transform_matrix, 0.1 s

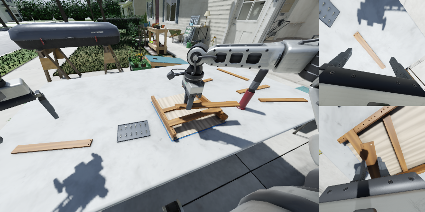R 434 -277 116, 0 0 -100, 96 -27 0, 32. L 436 253 182, 0 0 -100, -45 89 0, 110. Base. Head -20 40. Camera 120 -29 423, 72 -26 -64, -34 -94 0
right matrix: 0.266 0.964 -0.002 0.434 0.964 -0.266 -0.002 -0.277 -0.002 -0.002 -1.000 0.116; gripper: 0.032
left matrix: -0.892 -0.451 -0.005 0.436 -0.451 0.892 0.001 0.253 0.004 0.003 -1.000 0.182; gripper: 0.110
base: 0.000 0.000 0.000
head: -0.347 0.696

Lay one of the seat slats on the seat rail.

right matrix: 0.232 0.973 -0.002 0.443 0.973 -0.232 -0.002 -0.261 -0.002 -0.002 -1.000 0.117; gripper: 0.022
left matrix: -0.876 -0.482 -0.005 0.427 -0.482 0.876 0.001 0.269 0.004 0.003 -1.000 0.182
base: 0.000 0.000 -0.009
